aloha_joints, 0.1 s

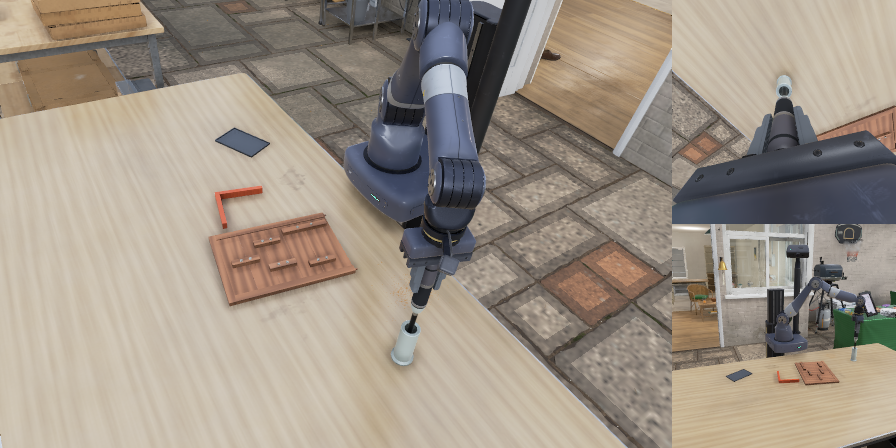R joints -56 45 59 0 76 -14, 367 466 999, 0 1 -100, 94 -34 0, 30. Torso joints 500. Base. Camera 844 817 1641, -44 -59 -68, -84 54 8
[-0.986, 0.785, 1.030, 0.000, 1.319, -0.237, 0.27, 0.500, 0.000, 0.000, 0.000]

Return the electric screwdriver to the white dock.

[-0.986, 0.810, 1.062, 0.000, 1.260, -0.237, 0.01, 0.500, 0.000, 0.000, 0.000]
